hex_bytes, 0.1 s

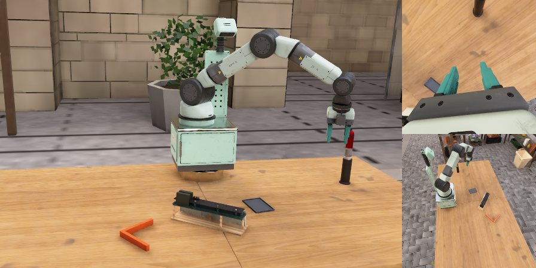R 536 446 1630, 4 98 19, 97 0 -23, 52. Camera 693, 1 26 97, 100 -3 0

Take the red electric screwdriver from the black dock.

90B8728128157D17F1738
